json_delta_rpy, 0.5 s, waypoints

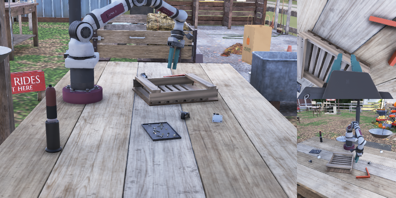R 398 261 96, -15 -24 -96, 77 59 -26, 23. Camera 271 -1607 475, 1 96 -28, 100 0 2

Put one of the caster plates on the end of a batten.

{"arm": {"position": {"x": -150.4, "y": 102.9, "z": -11.6}, "rotation": {"roll": -19.9, "pitch": -10.1, "yaw": 27.3}}}
